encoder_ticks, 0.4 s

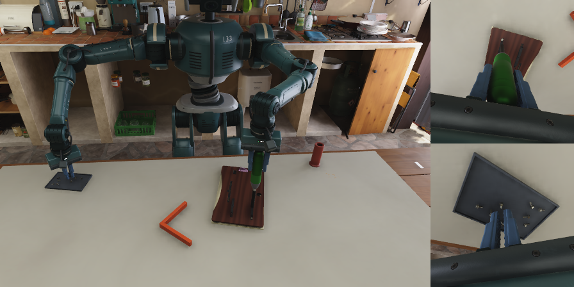R joints 82 78 -123 78 -87 56 -32, 334 -577 792, -11 -7 -99, 53 -85 0, 8. L joints 87 15 -86 58 -94 91 31, 589 102 994, 1 0 -100, -21 -98 0, 33. Torso joints 437. Base. Camera 1277 -111 1543, -83 10 -55, 10 99 2
2978,2939,650,2931,1058,2690,1681,8,3039,2222,1067,2712,976,3082,2396,33,437,0,0,2048

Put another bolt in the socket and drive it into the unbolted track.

2957,2924,648,2911,1072,2669,1673,9,3040,2222,1068,2713,977,3083,2397,0,437,0,0,2048
